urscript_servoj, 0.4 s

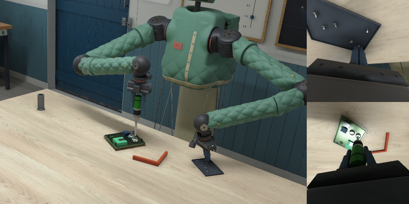R joints 66 23 -71 112 72 -106 65, 649 54 219, 1 0 -100, -29 96 0, 36. L joints 61 69 -89 118 75 -88 -157, 535 417 18, -28 14 -95, -46 -89 1, 2. Torso joints 713. Base. Camera 2083 1066 898, -79 -51 -35, -57 82 9
servoj([1.1479, 0.4058, -1.2347, 1.9578, 1.2516, -1.8494, 1.1398]) # right
rq_move(171) # right
servoj([1.0628, 1.2055, -1.5612, 2.0542, 1.3071, -1.5384, -2.7343]) # left
rq_move(251) # left
set_torso([0.713])
set_base([0.000, 0.000, 0.0000])

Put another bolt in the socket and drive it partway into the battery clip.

servoj([1.1934, 0.4122, -1.2625, 1.9599, 1.2911, -1.8295, 1.1392]) # right
rq_move(195) # right
servoj([1.0736, 1.2121, -1.5535, 2.0724, 1.3092, -1.5481, -2.7199]) # left
rq_move(255) # left
set_torso([0.714])
set_base([0.000, 0.000, -0.0002])
